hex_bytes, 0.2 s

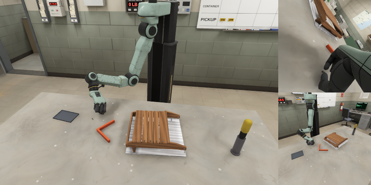R -292 762 951, -16 95 -25, 66 -9 -75, 3, tips 22 40 128, 24 72 130, 8 52 89, -13 48 80. Base. Camera 768, -1 53 85, 100 1 0

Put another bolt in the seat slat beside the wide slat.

8147FB83D7F98087E7F7F800800800800800800800800800800800800800800800
